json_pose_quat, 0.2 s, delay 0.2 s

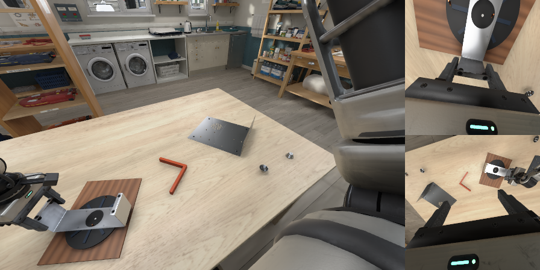R 402 -37 531, 0 0 -100, 0 100 0, 110. L 487 242 72, -2 -4 -100, -89 45 0, 62. Base. Head -31 40. Camera 113 -43 514, 66 -39 -64, -51 -86 0
{"right": {"position": [0.402, -0.037, 0.531], "rotation": [0.001, -0.001, -1.000, 0.001], "gripper": 0.110}, "left": {"position": [0.487, 0.242, 0.072], "rotation": [0.020, 0.524, -0.851, 0.013], "gripper": 0.062}, "base": [0.000, 0.000, 0.000], "head": [-0.539, 0.698]}

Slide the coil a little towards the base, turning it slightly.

{"right": {"position": [0.402, -0.038, 0.531]}, "left": {"position": [0.463, 0.219, 0.073], "rotation": [0.021, 0.631, -0.775, 0.017], "gripper": 0.052}}
